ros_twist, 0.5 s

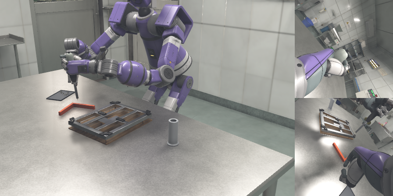R 497 -137 90, -3 -11 -99, 59 80 -11, 1, tips 18 35 106, 18 59 108, 6 43 74, -10 41 66. L 663 39 296, 2 -99 15, -99 -1 12, 0, tips 35 -64 103, 20 -38 67, 5 -37 66, -9 -34 61. Base. Camera 1412 1287 636, -67 -65 -35, -69 72 -1

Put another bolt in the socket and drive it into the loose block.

right_twist: {linear: {x: -0.004, y: -0.149, z: -0.046}, angular: {x: 0.05, y: 0.01, z: -1.23}}
right_gripper: {position: 0.001}
right_thumb: {thumb_x: 0.000, thumb_y: 0.000, thumb_z: 0.000}
right_index: {index_x: 0.000, index_y: 0.000, index_z: 0.000}
right_middle: {middle_x: 0.000, middle_y: 0.000, middle_z: 0.000}
right_ring: {ring_x: 0.000, ring_y: 0.000, ring_z: 0.000}
left_twist: {linear: {x: 0.056, y: 0.041, z: -0.029}, angular: {x: 0.10, y: -0.17, z: 0.20}}
left_gripper: {position: 0.000}
left_thumb: {thumb_x: 0.000, thumb_y: 0.000, thumb_z: 0.000}
left_index: {index_x: 0.003, index_y: 0.000, index_z: 0.000}
left_middle: {middle_x: 0.002, middle_y: -0.001, middle_z: 0.001}
left_ring: {ring_x: 0.000, ring_y: 0.000, ring_z: 0.000}
cmd_vel: {linear: {x: 0.000, y: 0.000}, angular: {z: 0.000}}
